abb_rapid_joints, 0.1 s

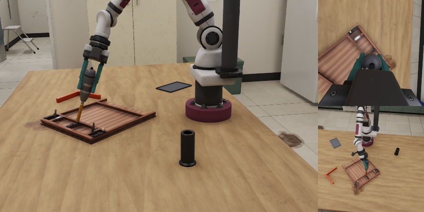R joints 4 24 115 37 35 -140, 436 54 907, 34 33 -88, 94 -9 33, 35. Camera 360 1285 1254, -13 -94 -33, -99 14 -2
MoveAbsJ [4.3,23.8,114.9,37.0,34.8,-139.5], vmax, fine, tool0;
g_MoveTo 35.2;

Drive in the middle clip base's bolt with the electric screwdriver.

MoveAbsJ [4.5,22.3,119.6,46.3,30.7,-148.4], vmax, fine, tool0;
g_MoveTo 0.6;
